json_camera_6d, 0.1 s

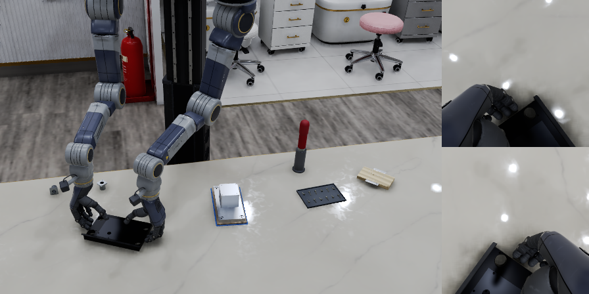R -395 234 1596, 56 78 28, -78 39 48, 69, tips 15 5 125, 21 89 126, 4 89 125, -12 90 122, -27 91 108. L -256 256 1565, -62 57 53, -74 -65 -16, 70, tips 15 -4 125, 21 -89 125, 4 -89 125, -12 -90 122, -27 -89 109. Base. Camera 1149, 2 -82 -57
{"right": {"position": [-0.395, 0.234, 1.596], "rotation": [-0.262, 0.494, -0.829, -0.784, 0.392, 0.481], "gripper": 0.069, "thumb": [0.015, 0.005, 0.125], "index": [0.021, 0.089, 0.126], "middle": [0.004, 0.089, 0.125], "ring": [-0.012, 0.090, 0.122], "little": [-0.027, 0.091, 0.108]}, "left": {"position": [-0.256, 0.256, 1.565], "rotation": [-0.258, 0.495, -0.830, -0.739, -0.654, -0.160], "gripper": 0.070, "thumb": [0.015, -0.004, 0.125], "index": [0.021, -0.089, 0.125], "middle": [0.004, -0.089, 0.125], "ring": [-0.012, -0.090, 0.122], "little": [-0.027, -0.089, 0.109]}, "base": [0.000, 0.000, 0.000]}

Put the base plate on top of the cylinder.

{"right": {"position": [-0.395, 0.235, 1.597], "rotation": [-0.262, 0.492, -0.830, -0.784, 0.393, 0.480], "gripper": 0.070, "thumb": [0.015, 0.005, 0.125], "index": [0.021, 0.090, 0.126], "middle": [0.004, 0.089, 0.125], "ring": [-0.012, 0.090, 0.122], "little": [-0.027, 0.092, 0.108]}, "left": {"position": [-0.257, 0.258, 1.567], "rotation": [-0.258, 0.495, -0.830, -0.740, -0.654, -0.160], "gripper": 0.070, "thumb": [0.015, -0.004, 0.124], "index": [0.021, -0.089, 0.125], "middle": [0.004, -0.089, 0.125], "ring": [-0.013, -0.090, 0.122], "little": [-0.027, -0.092, 0.108]}, "base": [0.000, 0.000, 0.000]}
